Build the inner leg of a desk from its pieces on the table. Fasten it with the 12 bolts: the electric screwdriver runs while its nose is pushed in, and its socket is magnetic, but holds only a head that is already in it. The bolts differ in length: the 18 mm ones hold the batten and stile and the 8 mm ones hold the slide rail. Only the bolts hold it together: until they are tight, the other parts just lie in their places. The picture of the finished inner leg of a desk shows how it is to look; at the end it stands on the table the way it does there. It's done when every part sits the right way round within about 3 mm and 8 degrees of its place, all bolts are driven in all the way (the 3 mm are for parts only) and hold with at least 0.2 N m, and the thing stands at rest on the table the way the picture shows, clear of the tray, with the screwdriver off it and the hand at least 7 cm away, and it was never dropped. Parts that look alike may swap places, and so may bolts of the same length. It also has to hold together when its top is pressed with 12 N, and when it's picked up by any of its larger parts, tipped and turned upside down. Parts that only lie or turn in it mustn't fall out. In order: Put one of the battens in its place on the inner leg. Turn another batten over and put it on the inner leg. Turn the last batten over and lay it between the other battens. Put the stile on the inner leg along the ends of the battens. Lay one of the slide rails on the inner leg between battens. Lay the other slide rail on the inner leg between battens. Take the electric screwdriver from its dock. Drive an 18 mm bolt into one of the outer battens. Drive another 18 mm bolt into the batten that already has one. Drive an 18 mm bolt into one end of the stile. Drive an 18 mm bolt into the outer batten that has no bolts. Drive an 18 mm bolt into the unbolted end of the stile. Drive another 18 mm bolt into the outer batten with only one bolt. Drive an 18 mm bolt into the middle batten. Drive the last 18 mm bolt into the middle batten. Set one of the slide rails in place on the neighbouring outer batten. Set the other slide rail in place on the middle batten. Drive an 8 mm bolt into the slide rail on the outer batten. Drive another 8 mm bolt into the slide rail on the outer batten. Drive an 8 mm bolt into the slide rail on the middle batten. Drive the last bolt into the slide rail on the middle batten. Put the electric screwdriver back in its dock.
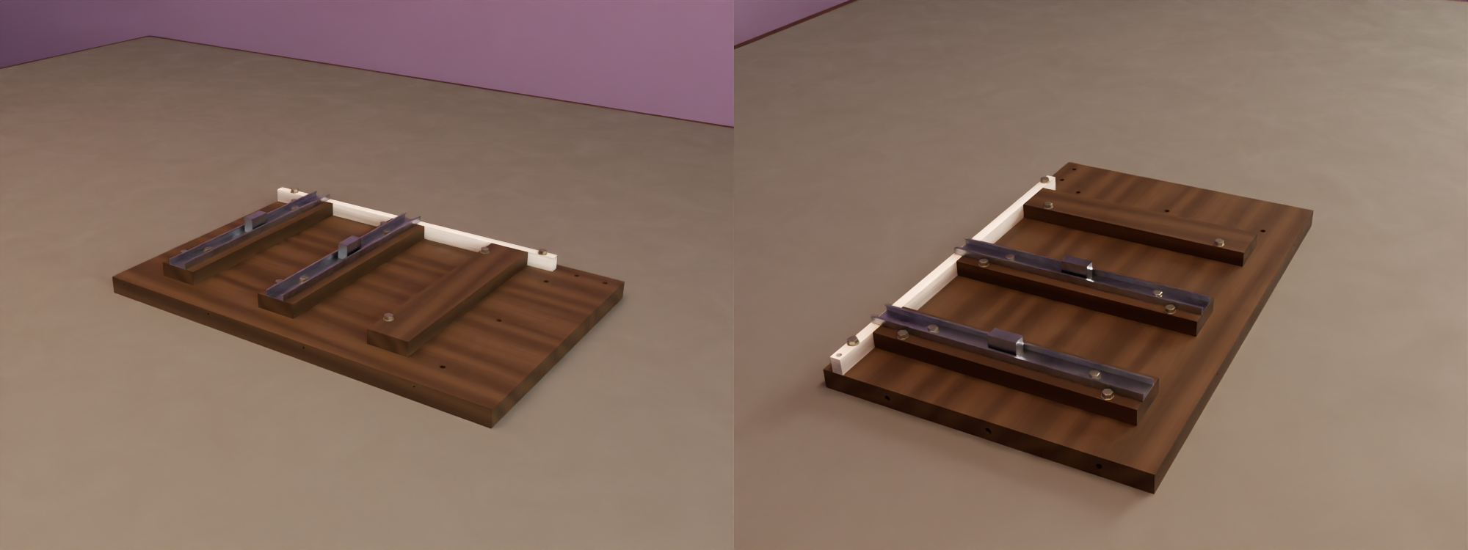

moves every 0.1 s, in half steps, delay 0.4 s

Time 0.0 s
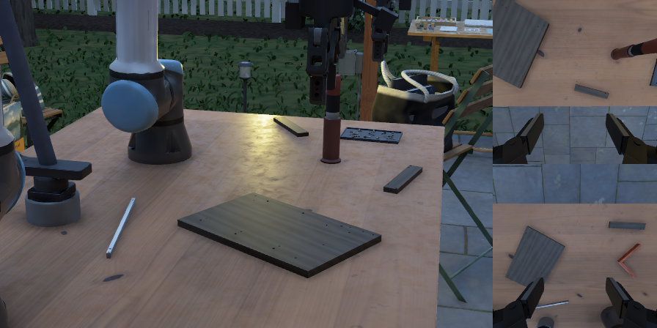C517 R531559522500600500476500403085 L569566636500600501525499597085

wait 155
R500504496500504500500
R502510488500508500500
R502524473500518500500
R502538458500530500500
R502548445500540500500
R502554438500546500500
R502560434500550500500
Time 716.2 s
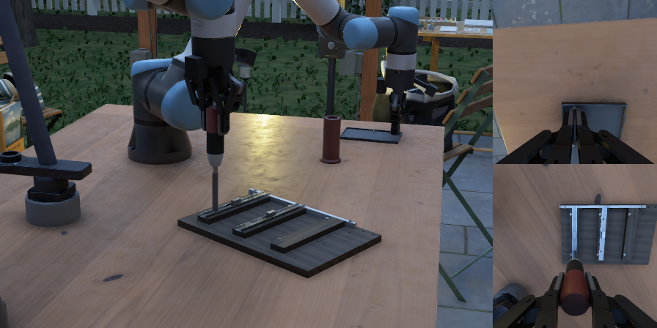C517 R490588590502600503572501431031 L600632741499600500470500405001

hold
hold
hold
hold
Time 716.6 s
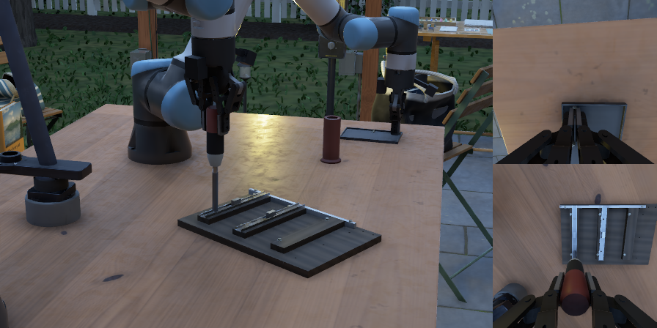C517 R490588590502600503572501431031 L600632741499600500470500405001

hold
hold
hold
hold
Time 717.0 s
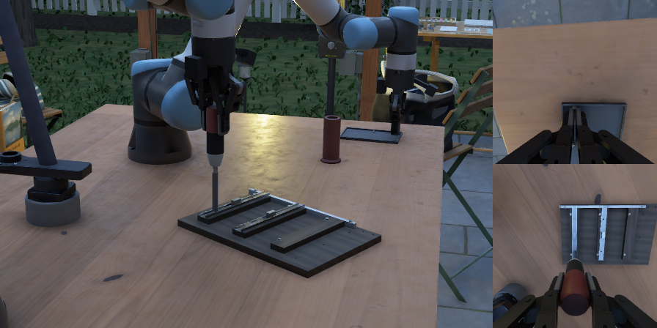C517 R490588590502600503572501431031 L600632741499600500470500405001

R499500498
R499496498
R499492498
R502488499
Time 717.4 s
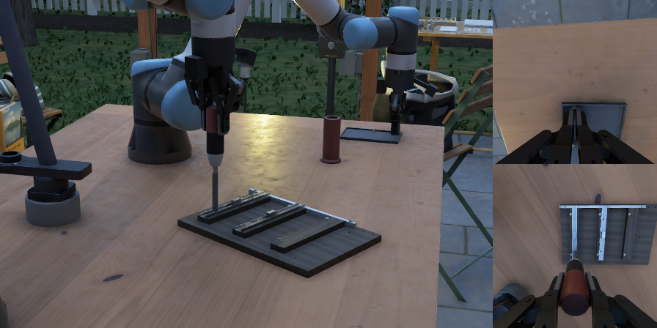C517 R490588590502600503572501431031 L600632741499600500470500405001

R502490499
R502492499
R503494503
R504494505
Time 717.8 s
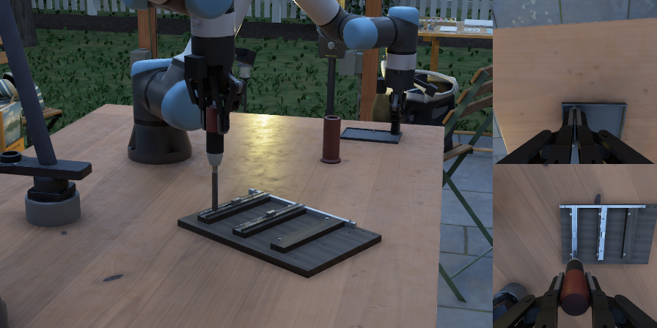C517 R490588590502600503572501431031 L600632741499600500470500405001

R505496507
R504496505
hold
hold
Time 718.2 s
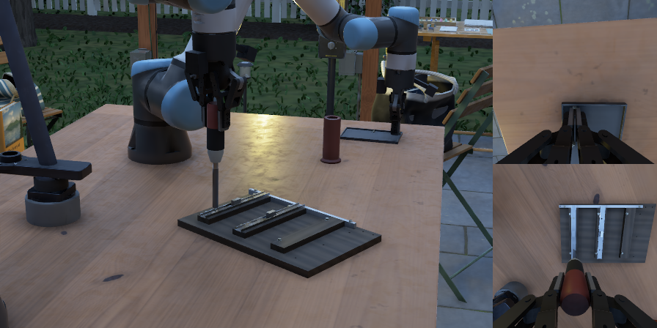C517 R491586590501600501572500431031 L600632741499600500470500405001

R500498500
hold
hold
hold
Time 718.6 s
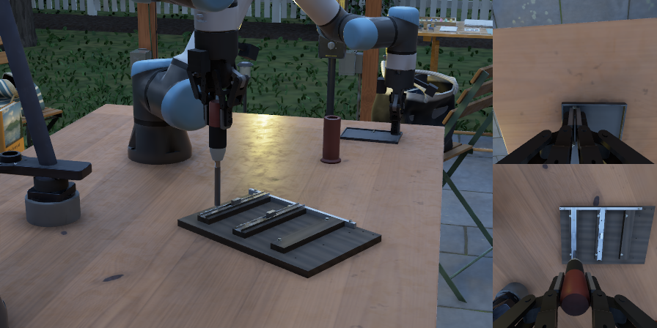C517 R491586591501600501572500431031 L600632741499600500470500405001

hold
hold
hold
hold
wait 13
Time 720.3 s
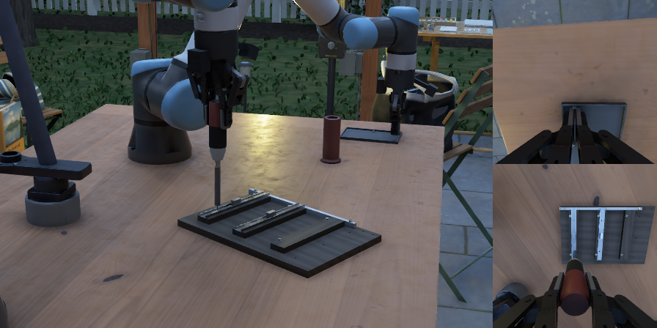C517 R491586591501600502572500431031 L600632741499600500470500405001

hold
hold
hold
hold
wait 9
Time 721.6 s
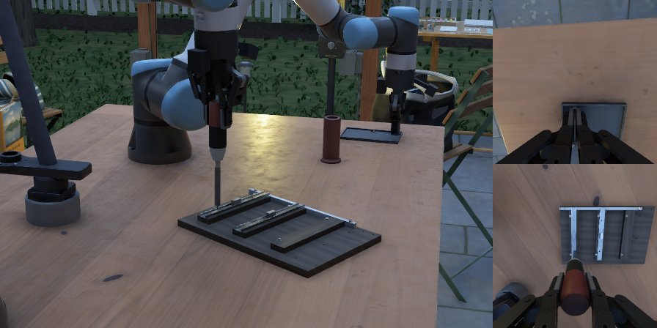C517 R491586591501600502572500431031 L600632741499600500470500405001

hold
hold
hold
hold
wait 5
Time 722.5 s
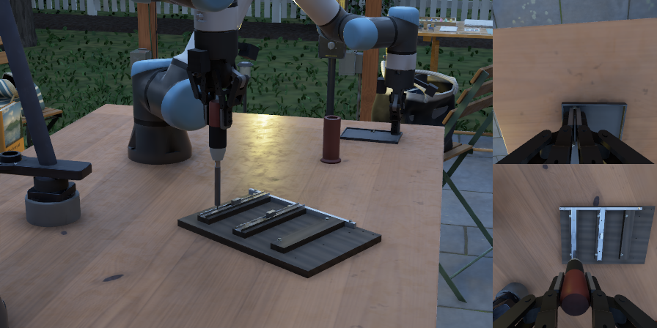C517 R491586591501600502572500431031 L600632741499600500470500405001

hold
hold
hold
hold
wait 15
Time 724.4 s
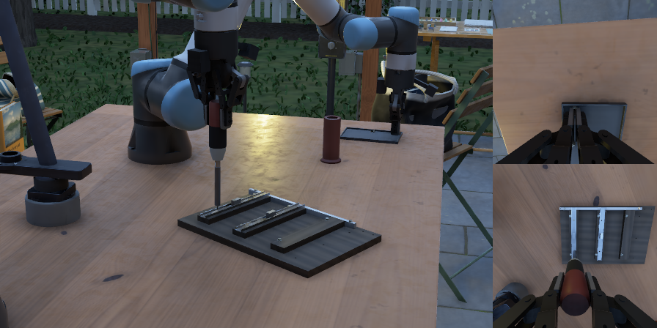C517 R491586591501600502572500431031 L600632741499600500470500405001

hold
hold
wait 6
R500500500
R498502501
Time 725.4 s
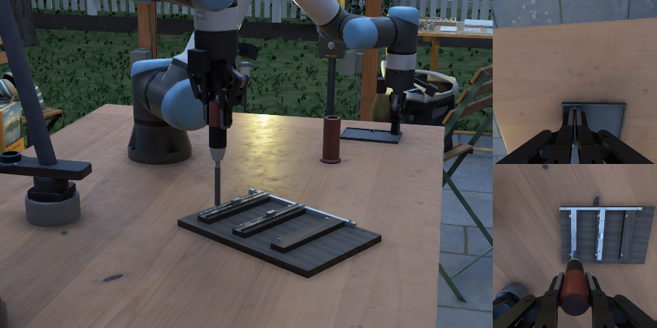C517 R491586591501600502572500431031 L600632741499600500470500405001

R496504500
R496504500
R499504498
R499504498
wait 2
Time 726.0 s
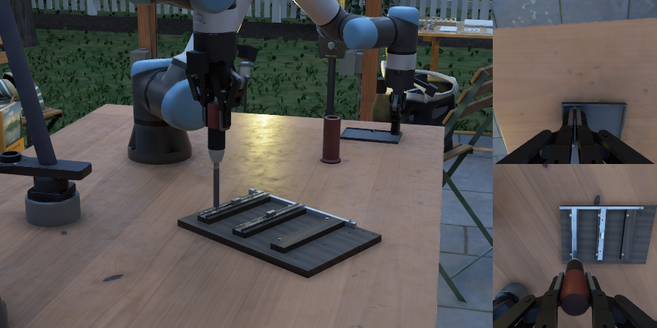C517 R491586591501600501572500431031 L600632741499600500470500405001

hold
hold
hold
hold
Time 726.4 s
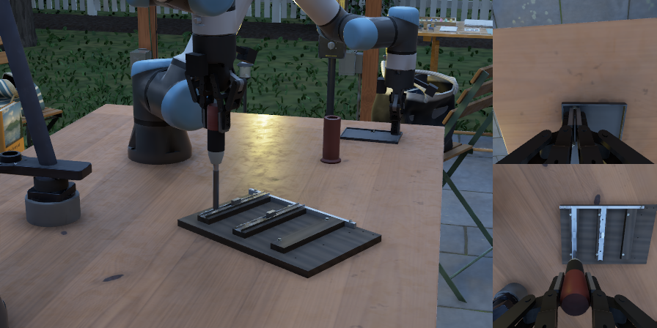C517 R491587591502600502572500431031 L600632741499600500470500405001

hold
hold
hold
hold
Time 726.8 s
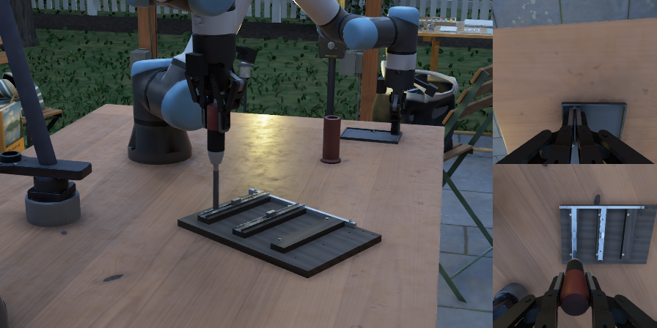C517 R491587591502600502572500431031 L600632741499600500470500405001

hold
hold
hold
hold
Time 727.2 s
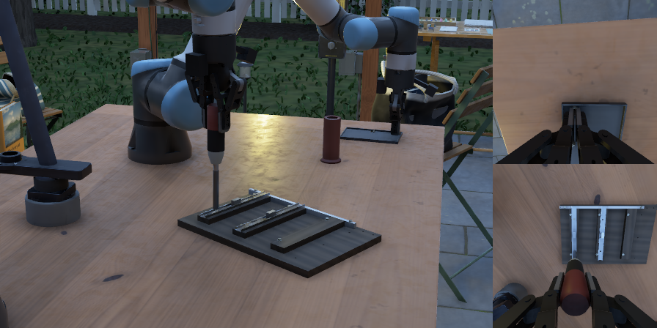C517 R491587591502600502572500431031 L600632741499600500470500405001

hold
R498502501
hold
hold
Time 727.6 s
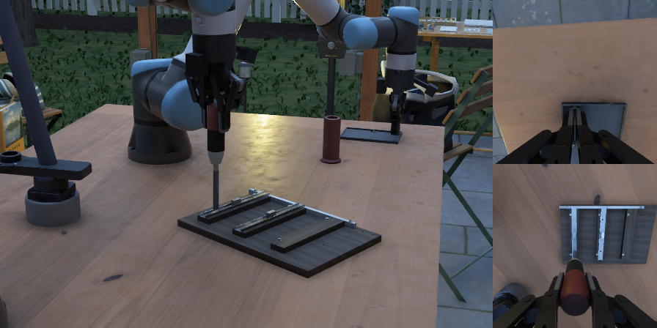C517 R491587591502600502572500431031 L600632741499600500470500405001

R499504503
R499506503
R498508501
hold
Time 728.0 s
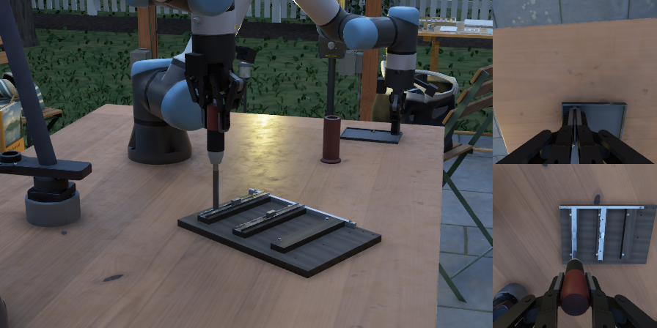C517 R490587591502600501572500431031 L600632741499600500470500405001

hold
hold
hold
hold
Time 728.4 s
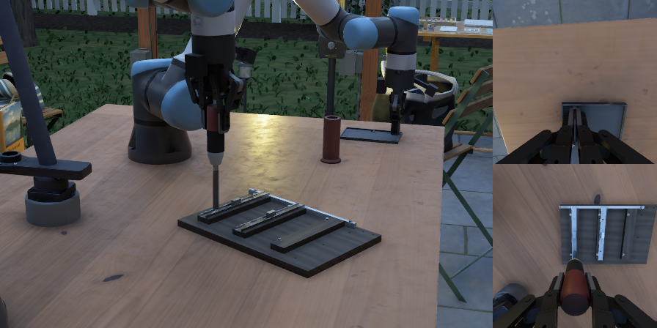C517 R490588591502600501572499431031 L600632741499600500470500405001

hold
hold
hold
hold
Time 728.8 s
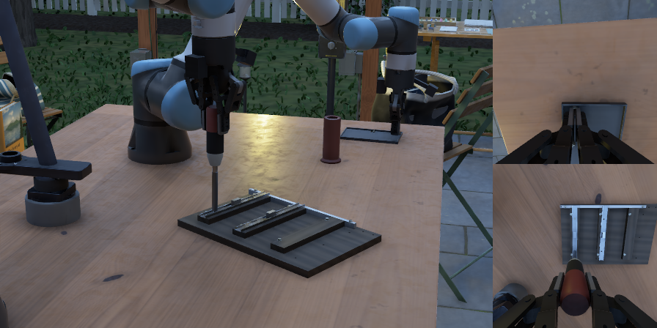C517 R490588591501600501572500431031 L600632741499600500470500405001

hold
hold
hold
hold
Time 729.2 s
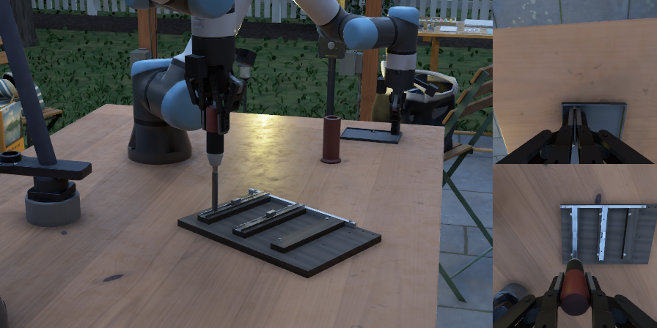C517 R490588591501600501572500431031 L600632741499600500470500405001

hold
hold
R502498499
R502496499
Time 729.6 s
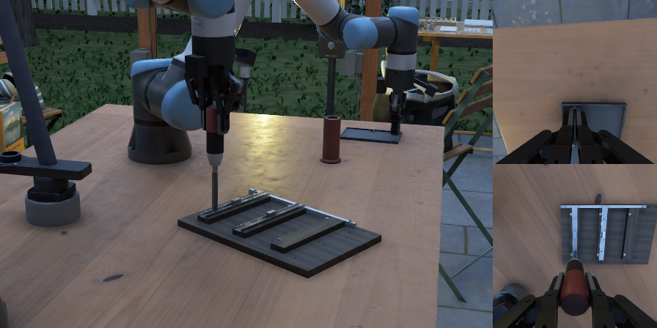C517 R490588591501600501572500431031 L600632741499600500470500405001

R501494502
hold
hold
R502498499
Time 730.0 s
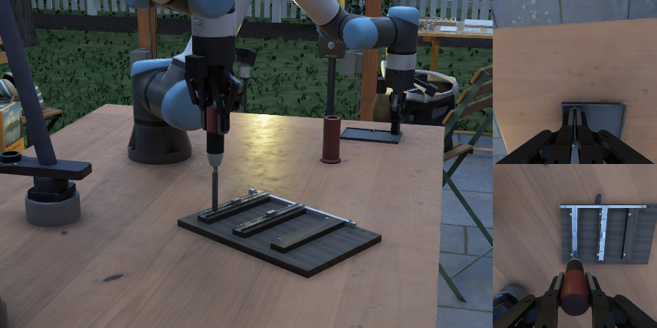C517 R490588591501600501572500431031 L600632741499600500470500405001

R501498497
R501498497
hold
hold
hold
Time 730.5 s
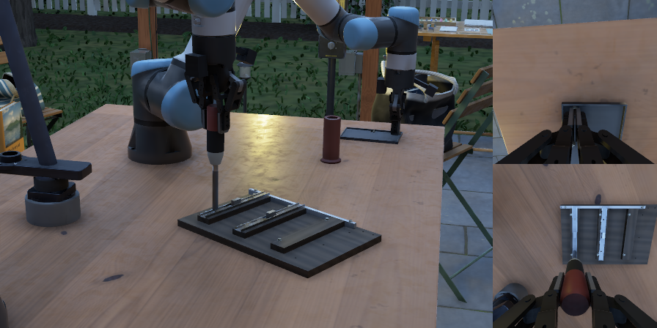C517 R490588591501600502572500431031 L600632741499600500470500405001

hold
hold
hold
hold
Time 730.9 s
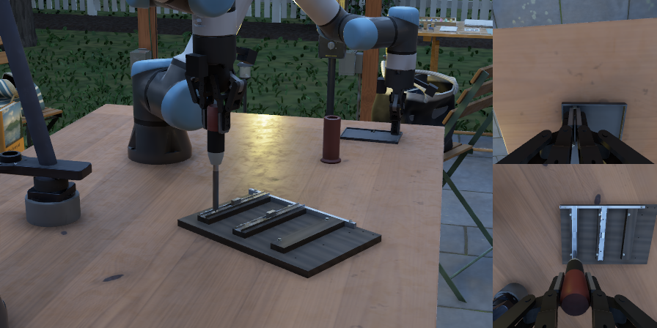C517 R491587591501600502572500431031 L600632741499600500470500405001

hold
hold
hold
hold
